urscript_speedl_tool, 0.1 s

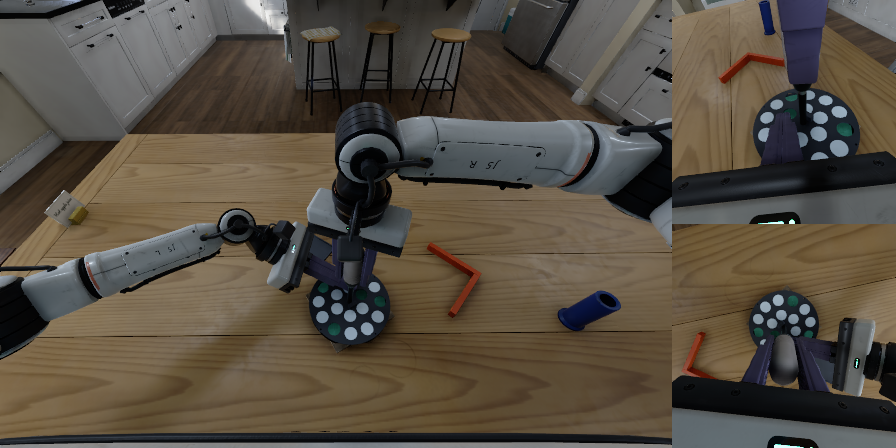R 29 402 224, 0 100 0, -94 0 34, 33. L 30 504 254, 81 56 -15, -18 0 -98, 0. Base. Head 0 50. Camera 547, 0 77 64, 100 0 0

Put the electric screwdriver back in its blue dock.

speedl(in_tool([0.000, 0.000, 0.000, 0.00, 0.00, 0.00]), a=5) # right
rq_move(255) # right
speedl(in_tool([0.000, 0.000, 0.000, 0.00, 0.00, 0.00]), a=5) # left
rq_move(246) # left
set_base([0.000, 0.000, 0.00])
set_head([0.00, 0.00])
